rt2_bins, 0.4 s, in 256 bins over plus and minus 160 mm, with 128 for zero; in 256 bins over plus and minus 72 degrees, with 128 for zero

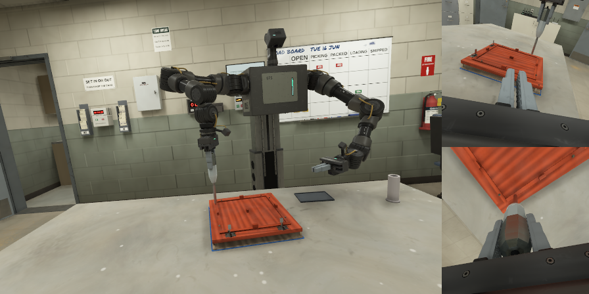R 424 -474 219, 1 1 -100, 89 -46 0, 34. L 490 -37 151, 11 -99 -7, -99 -11 0, 6. Base. Camera 1255 -586 428, -97 18 -16, 20 98 -9

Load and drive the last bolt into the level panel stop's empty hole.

0 128 128 128 128 128 128 199 128 128 128 128 128 128 237 128 128 128
